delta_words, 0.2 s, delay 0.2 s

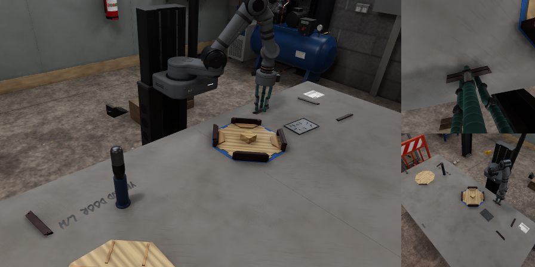R 343 701 1432, 0 100 0, -27 0 -96, 32. Base. Camera 715, 2 52 85, 100 -4 0

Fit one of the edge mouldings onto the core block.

R left 1 up 16 tipaway 0 close 9
